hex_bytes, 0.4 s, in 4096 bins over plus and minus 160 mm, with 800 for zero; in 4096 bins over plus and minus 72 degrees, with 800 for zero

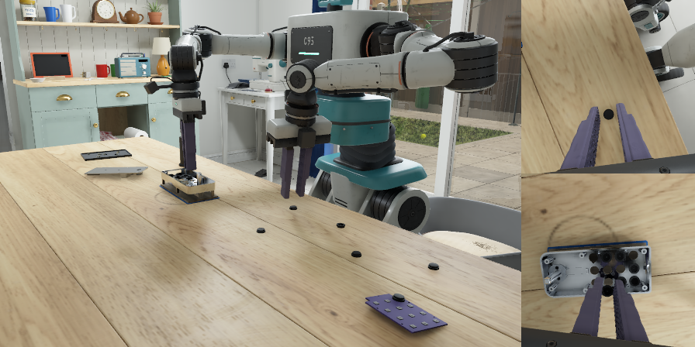R -176 287 1171, 3 100 -2, -35 3 94, 16. L 72 312 1024, -6 98 19, 93 -1 38, 26. Base. Camera 1112, 0 26 97, 100 0 0

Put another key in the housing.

8047EF8A87D28167EEEA47DD8018858097D3812CCF800800800
